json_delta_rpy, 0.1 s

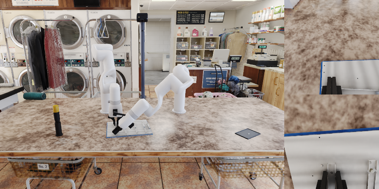R 375 -205 34, 0 -1 -100, -9 100 -1, 11. L 528 -184 38, 11 -73 -68, -99 -13 -2, 0. Camera 1715 -6 627, -96 0 -27, 0 100 0

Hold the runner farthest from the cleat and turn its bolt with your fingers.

{"right": {"position": {"x": 0.1, "y": -0.5, "z": 0.0}, "rotation": {"roll": -0.1, "pitch": 0.0, "yaw": 0.2}, "grip": 0.00}, "left": {"position": {"x": 0.0, "y": 0.1, "z": 0.0}, "rotation": {"roll": 0.0, "pitch": 0.2, "yaw": 0.3}}}
